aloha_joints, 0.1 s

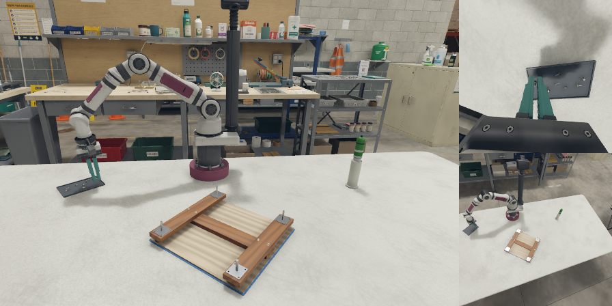R joints 79 50 86 -21 55 68, 69 -445 793, -9 5 -99, 38 -92 -8, 6. Camera 1093 -66 1278, -92 13 -36, 13 99 2
[1.371, 0.881, 1.503, -0.374, 0.968, 1.193, 0.08]

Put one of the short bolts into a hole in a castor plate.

[1.352, 0.820, 1.554, -0.319, 0.954, 1.209, 0.00]
